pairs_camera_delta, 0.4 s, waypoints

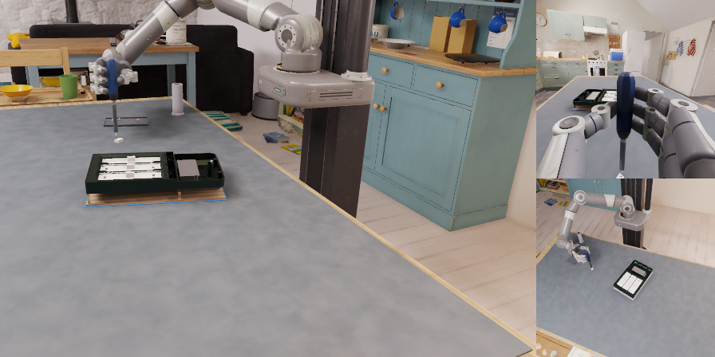R -458 -289 1465, 23 39 -89, -97 5 -23, 21, tips 0 -24 176, 30 20 178, 0 20 178, -30 20 177. Base. Camera 490, 5 -93 -37

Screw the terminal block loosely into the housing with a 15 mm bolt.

position x=+0 y=+1 z=+3 rotation rx=+0.3 ry=-0.5 rz=+0.3 grip=-14 thumb thumb_x=+0 thumb_y=+21 thumb_z=-8 index index_x=+0 index_y=-10 index_z=-4 middle middle_x=+0 middle_y=-13 middle_z=-5 ring ring_x=+0 ring_y=-9 ring_z=-3 | base forward=+0 left=+0 turn_left=-0.1
